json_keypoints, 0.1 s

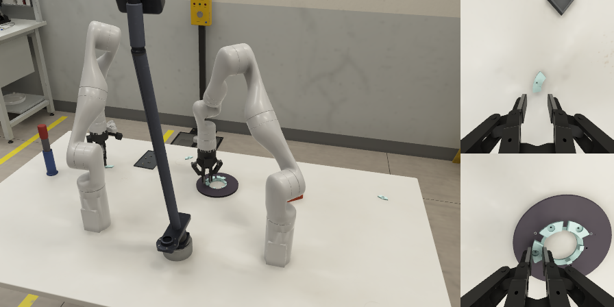R 397 15 47, 0 1 -100, 42 -91 0, 16. L 419 501 46, 0 0 -100, -80 -60 0, 34. Camera -1001 -411 991, 85 20 -49, 24 -97 2
{"right": {"points": [397.0, 14.6, 167.2, 389.4, 31.5, 47.3, 404.6, -1.0, 47.1]}, "left": {"points": [419.2, 501.1, 166.4, 397.3, 484.4, 46.5, 440.7, 517.3, 46.3]}}

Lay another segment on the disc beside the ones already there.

{"right": {"points": [398.8, 14.9, 164.7, 393.1, 27.1, 44.7, 404.1, 3.1, 44.7]}}
